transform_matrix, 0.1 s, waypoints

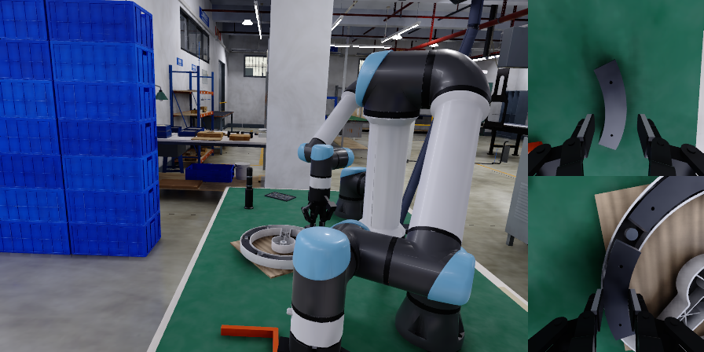R 271 -42 83, -1 0 -100, 92 39 0, 28. L 384 716 62, 0 2 -100, 17 99 2, 48. Camera 462 1150 542, 1 -97 -23, -100 -2 3
right matrix: -0.388 0.922 -0.006 0.271 0.922 0.388 0.004 -0.042 0.006 -0.004 -1.000 0.083; gripper: 0.028
left matrix: -0.986 0.169 0.001 0.384 0.169 0.985 0.021 0.716 0.003 0.020 -1.000 0.062; gripper: 0.048

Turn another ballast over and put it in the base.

right matrix: -0.379 0.925 0.000 0.271 0.925 0.379 0.005 -0.042 0.005 0.002 -1.000 0.077; gripper: 0.000
left matrix: -0.987 0.160 0.000 0.382 0.160 0.987 0.003 0.716 0.000 0.003 -1.000 0.054
